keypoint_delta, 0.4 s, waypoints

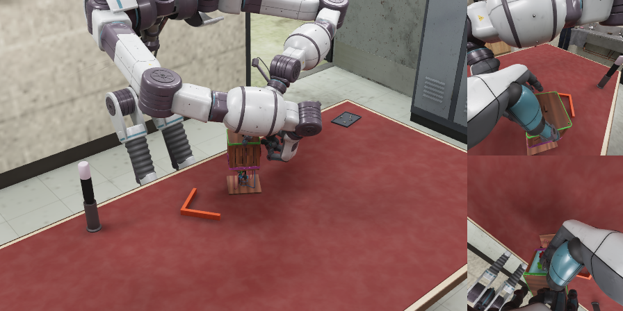R 83 1007 1769, -72 23 65, 21 97 -11, 0, tips 29 55 100, 26 59 153, 9 55 93. L 17 966 1771, -60 80 -4, -8 -1 100, 71, tips 22 4 153, 21 -120 155, 8 -55 92. Base. Camera 1180, -1 51 86, 100 2 0

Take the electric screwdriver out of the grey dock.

R500500500498495500500504499t500500500i500501500m500500501 L501468501500501495499501504t500499500i500502500m500500501 B500500500
